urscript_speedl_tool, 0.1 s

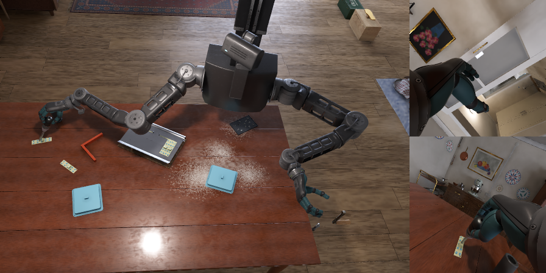R -704 1268 990, -49 82 -29, -80 -56 -22, 27, tips 15 27 124, 21 68 125, 4 70 124, -12 66 122. L 546 1071 488, 83 0 -55, 55 0 83, 75, tips 15 -2 125, 21 -92 126, 4 -92 125, -12 -92 122. Base. Camera 1419, 6 80 59, 100 -8 0

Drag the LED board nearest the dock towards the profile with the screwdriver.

speedl(in_tool([0.001, -0.043, -0.025, 0.00, 0.00, 0.00]), a=5) # right
rq_move(223) # right
set_thumb([0.000, 0.000, 0.000]) # right
set_index([0.000, 0.000, 0.000]) # right
set_middle([0.000, 0.000, 0.000]) # right
set_ring([0.000, 0.000, 0.000]) # right
speedl(in_tool([0.000, 0.000, 0.000, 0.00, 0.00, 0.00]), a=5) # left
rq_move(56) # left
set_thumb([0.000, 0.000, 0.000]) # left
set_index([0.000, 0.000, 0.000]) # left
set_middle([0.000, 0.000, 0.000]) # left
set_ring([0.000, 0.000, 0.000]) # left
set_base([0.000, 0.000, 0.00])
